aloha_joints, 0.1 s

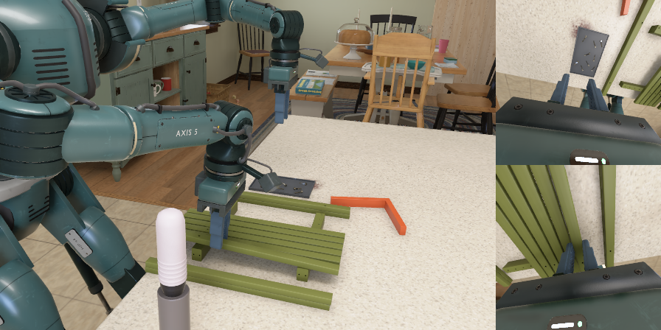R joints 81 26 -95 92 85 -84 66, 450 -79 49, -7 0 -100, 2 -100 0, 17. L joints 113 58 -114 101 101 -83 41, 459 306 171, 0 0 -100, 2 -100 0, 34. Torso joints 333. Base. Camera 698 -715 452, -28 89 -36, 95 31 2
[1.973, 1.012, -1.998, 1.768, 1.761, -1.454, 0.720, 0.31, 1.415, 0.450, -1.653, 1.612, 1.492, -1.461, 1.147, 0.15, 0.333, 0.000, 0.000, 0.000]

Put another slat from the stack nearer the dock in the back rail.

[1.973, 1.012, -1.998, 1.767, 1.761, -1.454, 0.720, 0.31, 1.413, 0.449, -1.653, 1.611, 1.491, -1.460, 1.146, 0.29, 0.333, 0.000, 0.000, 0.000]
